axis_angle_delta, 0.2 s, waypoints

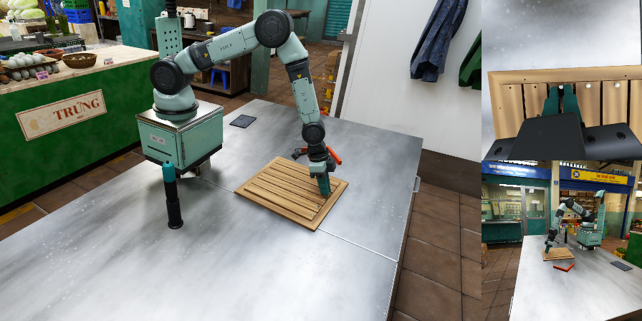R 546 104 42, 34 2 -94, 7 -100 0, 10. Camera 711 -725 649, -45 72 -53, 84 54 2

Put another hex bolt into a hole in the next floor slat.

position: -1.1 0.8 2.8; rotation: -0.23 0.97 0.04 0.6; gripper: 1.3
